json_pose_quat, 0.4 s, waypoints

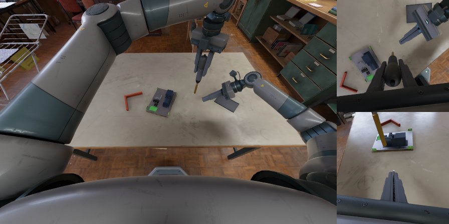R 586 -237 85, 5 77 -64, 91 -30 -28, 2. L 589 -162 294, 0 -1 -100, -62 -79 1, 34. Base. Head -1 56. Camera 127 -4 641, 55 0 -84, -1 -100 0
{"right": {"position": [0.586, -0.237, 0.085], "rotation": [0.343, -0.765, -0.484, -0.251], "gripper": 0.002}, "left": {"position": [0.589, -0.162, 0.294], "rotation": [0.005, 0.945, -0.328, 0.000], "gripper": 0.034}, "base": [0.000, 0.000, 0.000], "head": [-0.009, 0.986]}

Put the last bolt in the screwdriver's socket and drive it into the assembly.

{"right": {"position": [0.587, -0.195, 0.089], "rotation": [0.357, -0.664, -0.546, -0.366], "gripper": 0.000}, "left": {"position": [0.588, -0.163, 0.272], "gripper": 0.024}, "head": [-0.011, 0.986]}
